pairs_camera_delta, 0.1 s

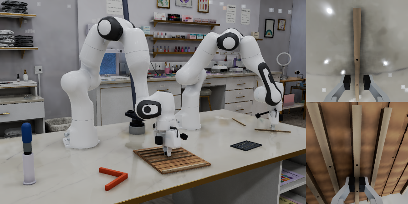R 67 235 1441, 5 100 2, 43 0 -90, 8. L 745 156 1947, -2 98 17, 25 -16 95, 24. Camera 509, 1 -98 -17

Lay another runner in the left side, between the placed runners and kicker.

R: position x=+0 y=+1 z=+0 rotation rx=+0.0 ry=+0.0 rz=+0.1 grip=-8 | L: position x=+0 y=+7 z=+1 rotation rx=+0.0 ry=+0.1 rz=-0.1
